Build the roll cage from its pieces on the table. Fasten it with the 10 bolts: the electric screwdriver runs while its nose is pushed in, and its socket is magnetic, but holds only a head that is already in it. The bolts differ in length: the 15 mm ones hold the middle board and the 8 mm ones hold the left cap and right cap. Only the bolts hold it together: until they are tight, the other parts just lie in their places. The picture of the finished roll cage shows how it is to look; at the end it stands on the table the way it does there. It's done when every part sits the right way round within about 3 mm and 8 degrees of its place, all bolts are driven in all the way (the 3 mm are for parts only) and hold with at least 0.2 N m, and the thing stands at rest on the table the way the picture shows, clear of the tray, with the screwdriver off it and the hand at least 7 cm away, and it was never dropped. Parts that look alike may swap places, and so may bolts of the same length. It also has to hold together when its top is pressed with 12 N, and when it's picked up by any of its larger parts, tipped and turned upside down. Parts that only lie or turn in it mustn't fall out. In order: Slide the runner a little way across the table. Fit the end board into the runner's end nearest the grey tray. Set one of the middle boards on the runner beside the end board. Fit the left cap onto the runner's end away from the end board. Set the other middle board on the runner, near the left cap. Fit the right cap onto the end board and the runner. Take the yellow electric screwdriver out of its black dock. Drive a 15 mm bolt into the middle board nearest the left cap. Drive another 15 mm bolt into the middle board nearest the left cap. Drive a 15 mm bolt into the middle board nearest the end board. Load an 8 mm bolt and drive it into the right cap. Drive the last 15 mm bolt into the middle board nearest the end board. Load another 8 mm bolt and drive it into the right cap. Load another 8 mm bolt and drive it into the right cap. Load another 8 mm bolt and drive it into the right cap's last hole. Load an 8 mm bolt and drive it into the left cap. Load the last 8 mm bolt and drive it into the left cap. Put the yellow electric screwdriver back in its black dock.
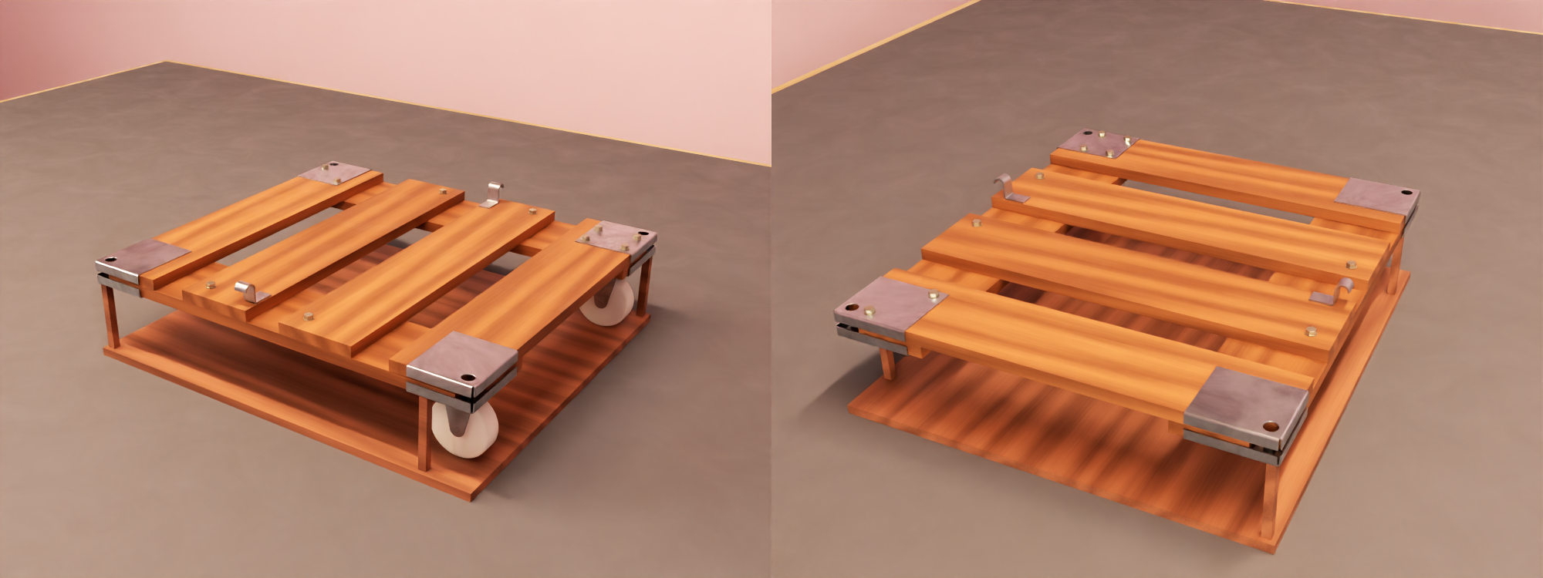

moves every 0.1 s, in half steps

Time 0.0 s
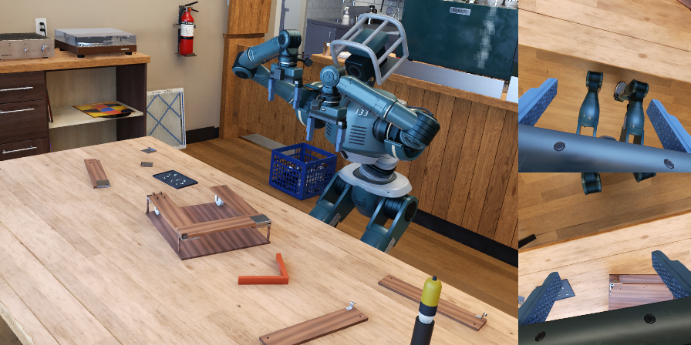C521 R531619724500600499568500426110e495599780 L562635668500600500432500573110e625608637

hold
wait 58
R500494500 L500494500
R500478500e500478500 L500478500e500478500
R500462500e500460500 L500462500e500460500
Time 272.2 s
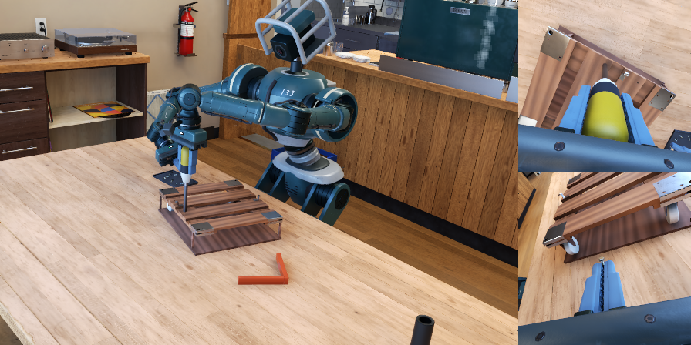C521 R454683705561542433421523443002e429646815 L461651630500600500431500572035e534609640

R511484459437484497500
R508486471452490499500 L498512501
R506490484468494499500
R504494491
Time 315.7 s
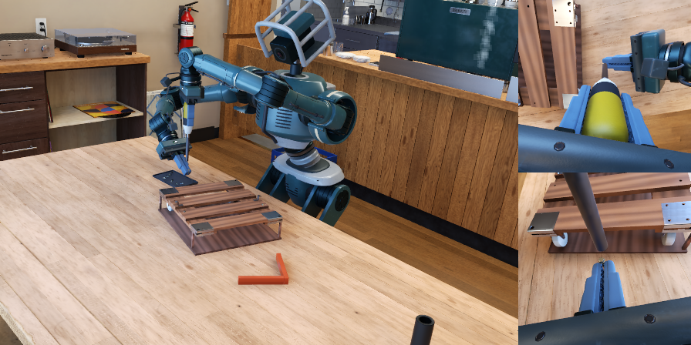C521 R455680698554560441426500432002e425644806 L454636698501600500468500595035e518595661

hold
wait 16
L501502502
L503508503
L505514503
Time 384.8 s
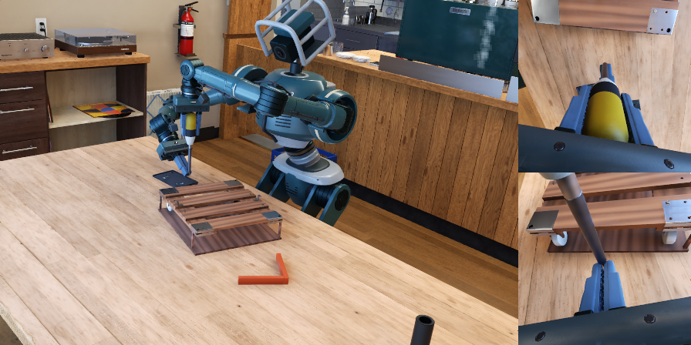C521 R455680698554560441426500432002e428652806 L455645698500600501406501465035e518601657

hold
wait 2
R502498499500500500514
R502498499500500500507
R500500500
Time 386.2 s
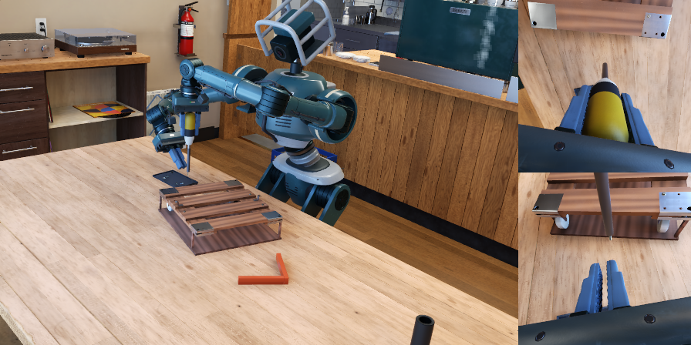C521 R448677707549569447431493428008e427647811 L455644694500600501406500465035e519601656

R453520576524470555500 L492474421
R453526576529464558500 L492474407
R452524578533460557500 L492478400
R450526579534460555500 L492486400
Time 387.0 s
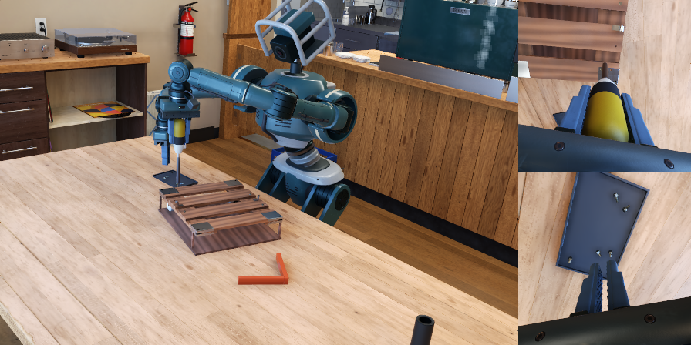C521 R431687736503600495480496402008e426639813 L451639658500600502406500465035e524601650

R495526512506494507500 L496504449
R499518504 L496502472
L499500488
hold
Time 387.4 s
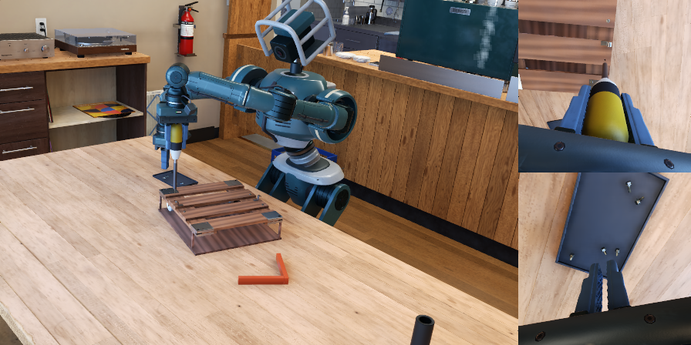C521 R429692738499600500484500401008e426640813 L450640648500600501406500465035e524602650

hold
hold
hold
hold
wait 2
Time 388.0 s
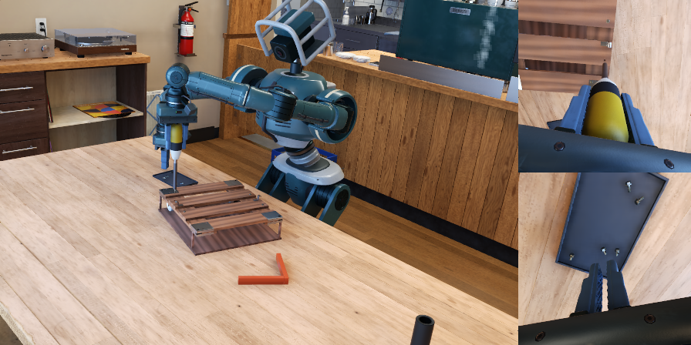C521 R429692738499600500484500401008e426640813 L450640648500600501406500465035e524602650

hold
hold
hold
hold
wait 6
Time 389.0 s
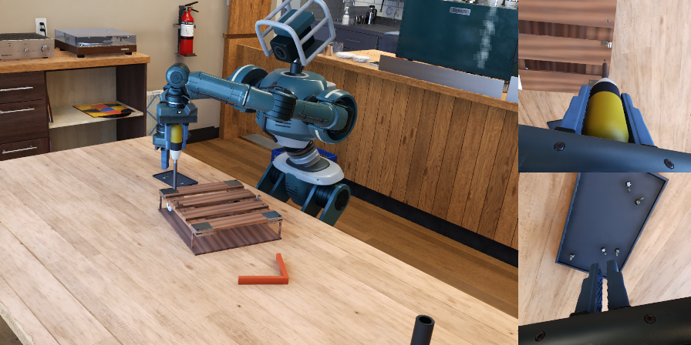C521 R429692738499600500484500401008e426640813 L450640648500600501406500465035e524602650

hold
hold
hold
hold
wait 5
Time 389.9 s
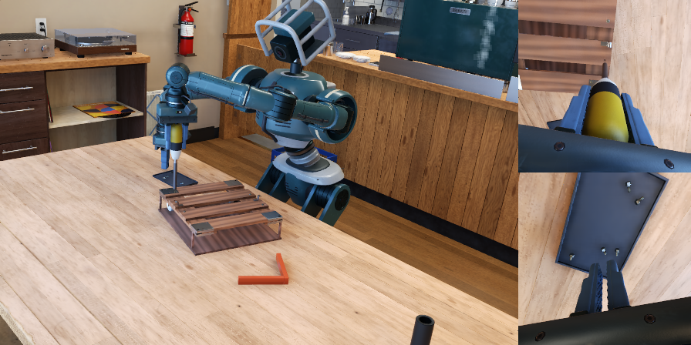C521 R429692738499600500484500401008e426640813 L450640648500600501406500465035e524602650

hold
hold
hold
hold
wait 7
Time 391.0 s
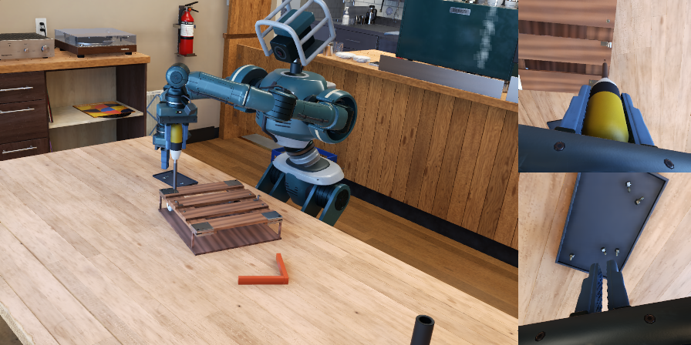C521 R429692738499600500484500401008e426640813 L450640648500600501406500465035e524602650

hold
hold
hold
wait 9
R500502500
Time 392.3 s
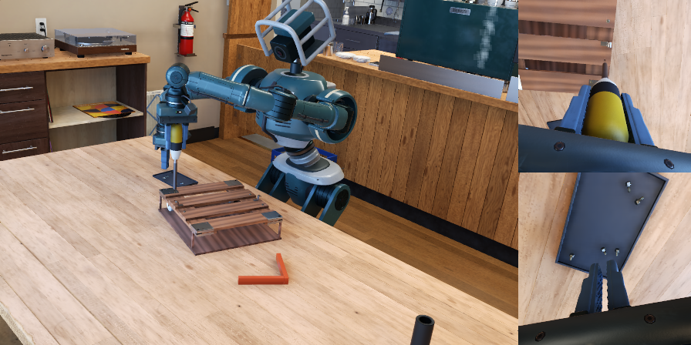C521 R429692738499600500484500401008e426640813 L450640648500600501406500465035e524602650

R500508500 L501502502
R500516500500502500500 L501506502
R499524498 L500510500
R499528498500502500500 L498514501
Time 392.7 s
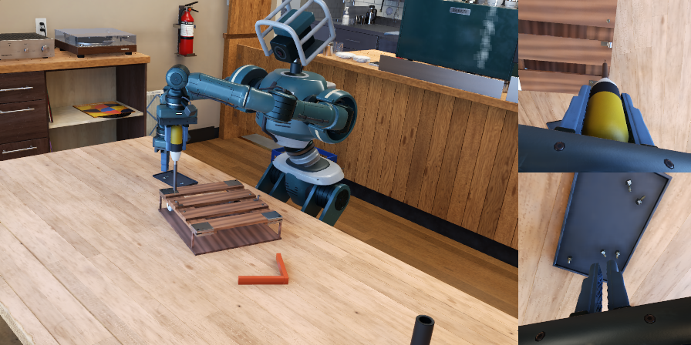C521 R429695738499600500483499401008e426641813 L450642648500600501406500465035e524603650

R499524498 L499518502502500499500
R498516501501502502500 L501518502
R500508500 L501512502
hold
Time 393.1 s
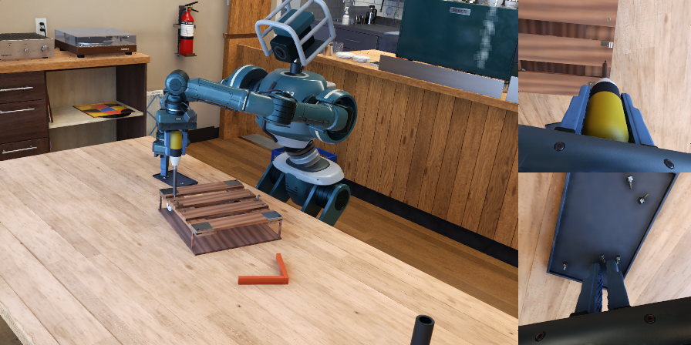C521 R429699738499600500482500402008e426642813 L450645648500600502406501465035e524605649

L501500502
hold
hold
hold
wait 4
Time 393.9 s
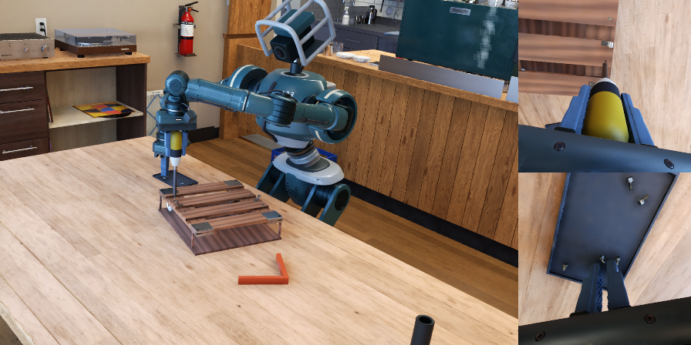C521 R429699738498600500482500402008e426642813 L450646648500600502406501465035e524605649

hold
hold
hold
hold
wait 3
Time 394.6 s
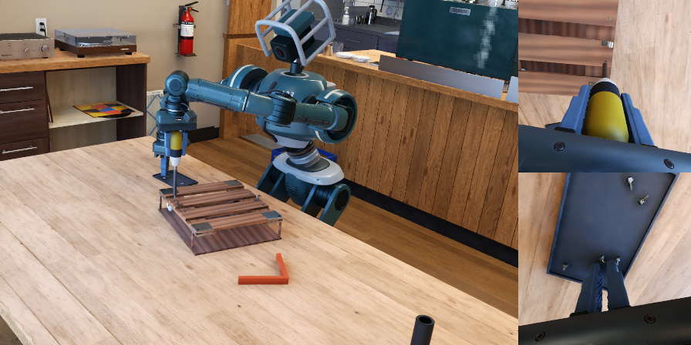C521 R429699738498600500482500402008e426642813 L450646648500600502406501465035e524605649

hold
hold
hold
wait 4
R501502502 L501498498
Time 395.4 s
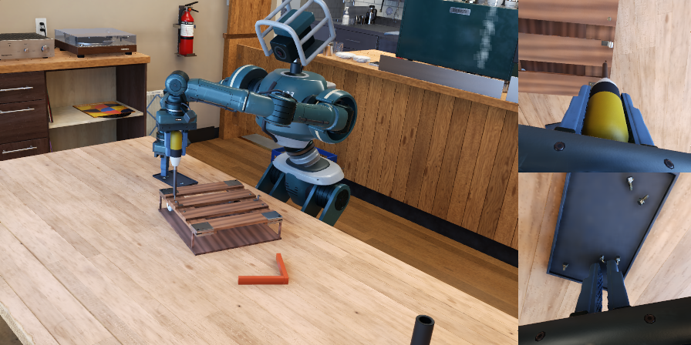C521 R429699738498600500482500402008e426642813 L450646648500600502406501465035e524605649

R501506502 L503498495
R501510502 L503500495
R500510500 L501502498
hold
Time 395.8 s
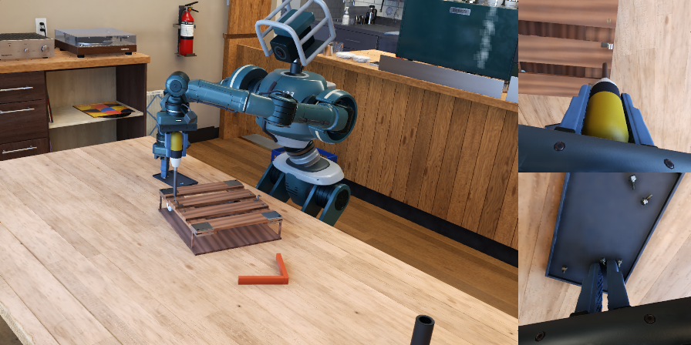C521 R429701738499600500482500402008e427643813 L451646648500600502406501465035e524605649

L502500499
R500500500
R500500500500500500492 L501500502
L499500502
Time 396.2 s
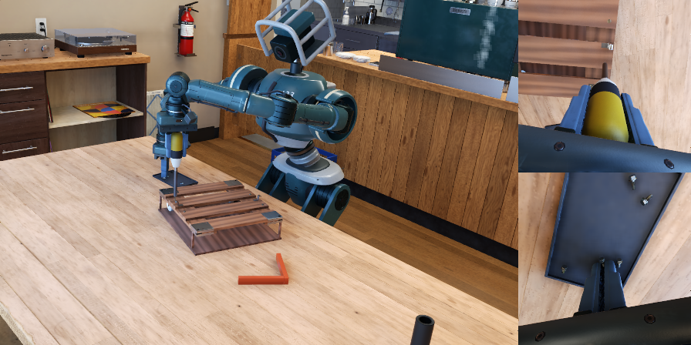C521 R429701738498600500482500402003e427643813 L451646648500600502406501465035e525605648

L498500501
hold
L500500500
hold
L500498500
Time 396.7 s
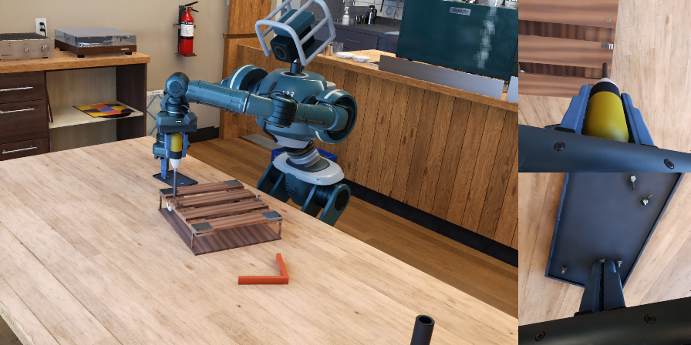C521 R429701738499600500482500402002e427643813 L451647648500600502406501465035e524605649

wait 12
L500500500
L500504500
L500508500
L501510502
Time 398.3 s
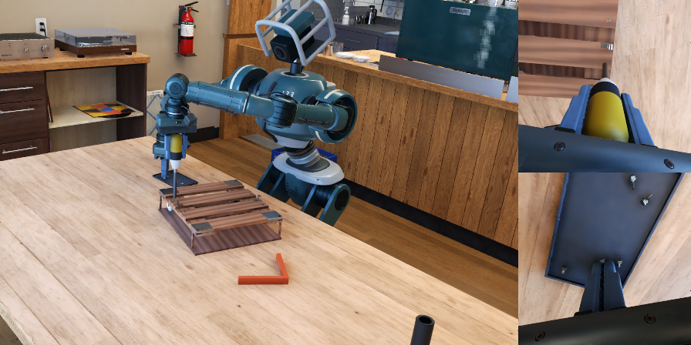C521 R429701738499600500482500402002e427643813 L450648648500600502406501465035e524606648

L501510502
L500510500
L500512500
L499512498
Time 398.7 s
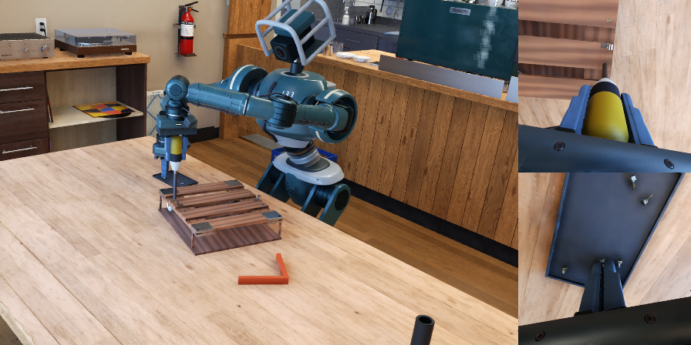C521 R429700738498600500482500402002e427643813 L451649648500600501406500465035e525607648

hold
hold
L500510500
L502510499
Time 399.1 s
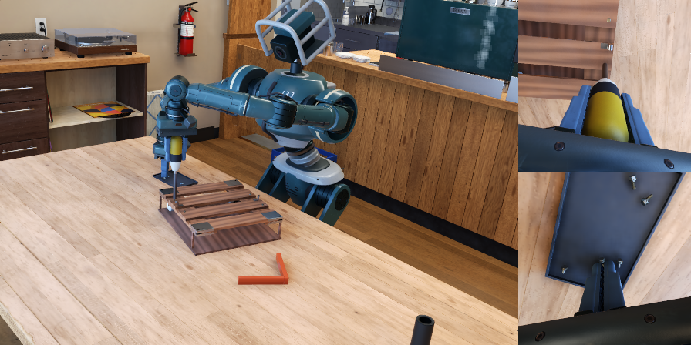C521 R429701738498600500482500402002e427643813 L451649648500600502406500465035e525607648

L502510501
L501510502
L499512502
hold
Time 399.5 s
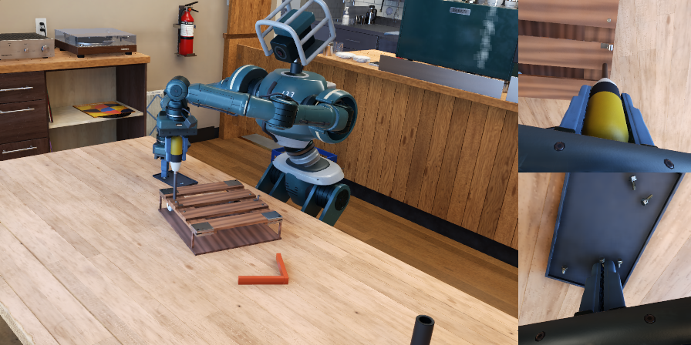C521 R429700738498600500482500402002e427643813 L451650648500600501406500465035e525607648

L498510501
L498510501
L500512500
hold
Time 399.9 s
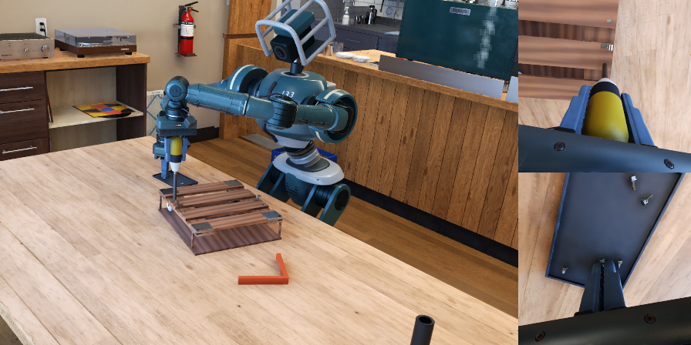C521 R429700738498600500482500402002e427643813 L451650648500600501406500465035e525607648

hold
hold
hold
hold
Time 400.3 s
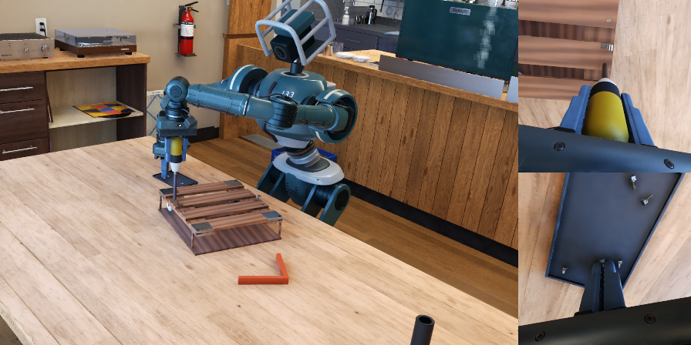C521 R429700738498600500482500402002e427643813 L451650648500600501406500465035e525607648

hold
hold
L500512500
hold
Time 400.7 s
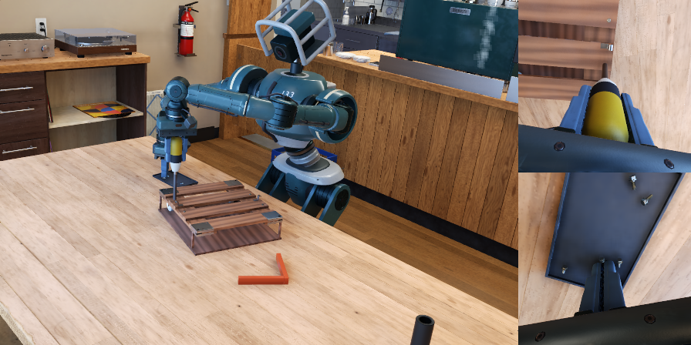C521 R429700738498600500482500402002e427643813 L451650648500600501406500465035e525607648

hold
hold
R500494500
R500486500
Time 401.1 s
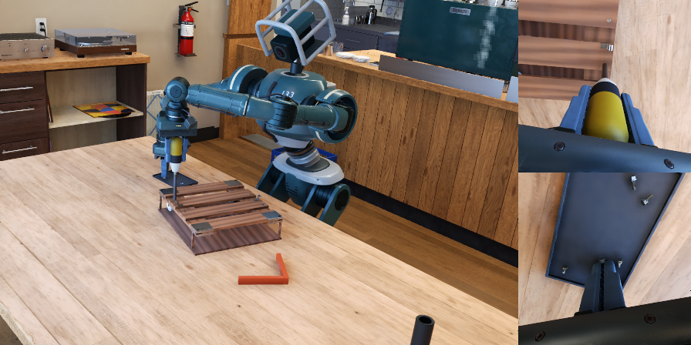C521 R429700738499600500482500402002e427642813 L451650648500600502406500465035e525607648

R501472498497502497500 L500512500
R505462494496504495500
R512460484490508488500
R520462467481512478500
